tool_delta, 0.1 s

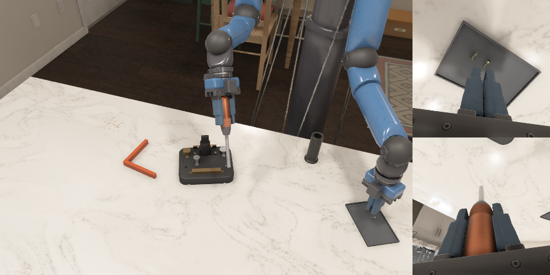R 53 673 808, 8 80 -60, 80 31 52, 32. L 489 864 637, 2 100 -5, 51 -6 -86, 6. Base. Camera 1674, 0 68 74, 100 0 0

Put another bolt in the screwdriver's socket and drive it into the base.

R500500499500500500468 L498501501506495537502 B500500500
